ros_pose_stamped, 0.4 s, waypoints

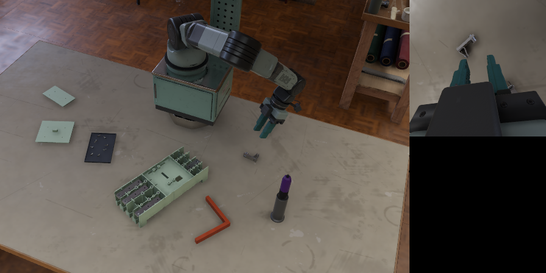R 92 309 102, 33 -29 -90, -66 -75 0, 32. Camera 1345 531 1347, -66 -23 -72, -37 93 4
pose: {position: {x: 0.0920, y: 0.3088, z: 0.1016}, orientation: {x: 0.912, y: -0.345, z: 0.209, w: 0.078}}
gripper: {position: 0.0318}

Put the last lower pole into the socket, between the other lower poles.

pose: {position: {x: -0.0636, y: 0.3336, z: 0.0754}, orientation: {x: 0.947, y: -0.146, z: 0.283, w: 0.042}}
